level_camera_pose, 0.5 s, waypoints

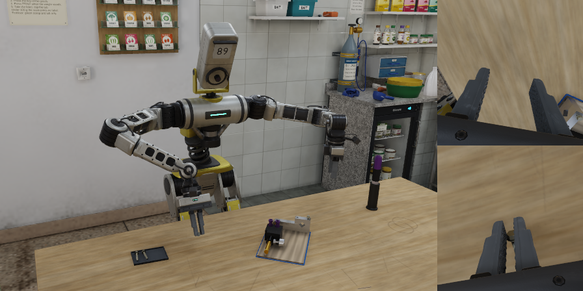R -58 701 1259, 20 89 -42, -93 3 -38, 10. L 462 598 1563, 0 100 2, -8 2 -100, 46. Base. Camera 779, 0 30 95, 100 -1 0
R485675565520589458407503462010 L616650641500600502492502400046 B500500500

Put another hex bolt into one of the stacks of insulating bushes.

R525666579537551422409503459000 L616649641500600502492502400046
